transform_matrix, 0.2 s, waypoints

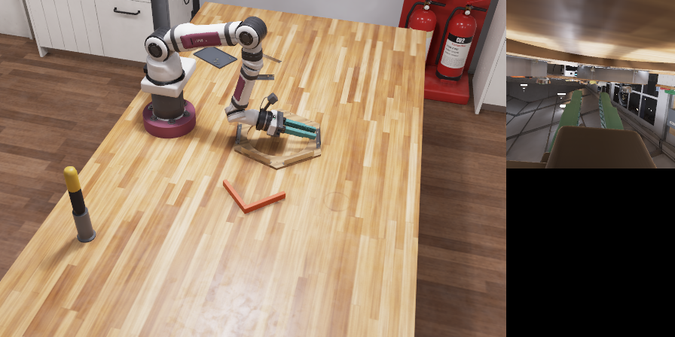R 467 6 53, 95 18 -25, -19 98 0, 22. Camera 603 -1361 1107, -17 73 -66, 97 25 2
matrix: -0.243 -0.186 0.952 0.467 -0.045 0.982 0.181 0.006 -0.969 0.001 -0.248 0.053; gripper: 0.022

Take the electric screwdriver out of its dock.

matrix: -0.239 -0.187 0.953 0.466 -0.044 0.982 0.182 0.006 -0.970 0.001 -0.243 0.057
